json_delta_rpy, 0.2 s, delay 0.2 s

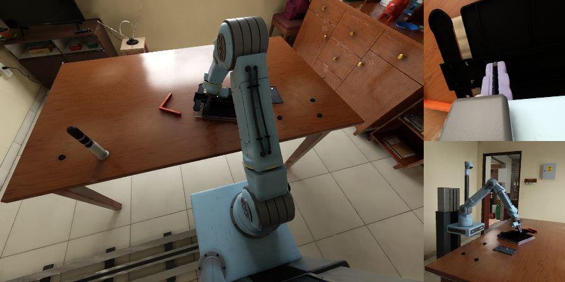R 667 -2 59, 49 -13 -86, -35 -93 -6, 6. Base. Camera 7 168 661, 52 -13 -84, -24 -97 0

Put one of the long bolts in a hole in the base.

{"arm": {"grip": 0.01}}
